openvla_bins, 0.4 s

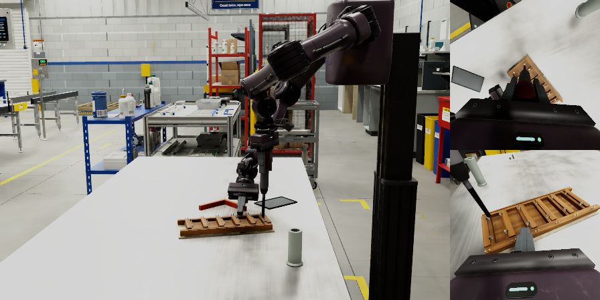R 54 218 1707, -15 67 -73, -98 -4 17, 0. L 135 62 1598, 4 98 17, -57 16 -80, 34. Base. Camera 1336, -1 -98 -19

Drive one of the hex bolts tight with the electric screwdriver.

128 128 128 128 128 128 0 129 134 128 125 129 121 0 128 128 128
